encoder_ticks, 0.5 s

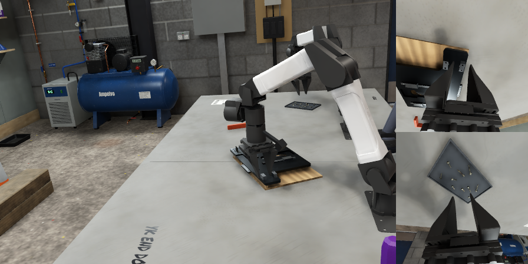R joints -65 38 65 70 91 0, 238 -682 69, 4 -12 -99, 91 42 -1, 35. L joints 26 23 95 63 90 -37, 368 180 43, -1 1 -100, 89 46 -1, 34. Camera 276 1222 540, 25 -91 -32, -97 -23 -10
1311,2482,2783,2846,3078,2049,35,2342,2310,3127,2764,3071,1630,34

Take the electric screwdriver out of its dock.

1311,2482,2783,2846,3078,2049,35,2219,2236,3086,2809,3071,1668,55
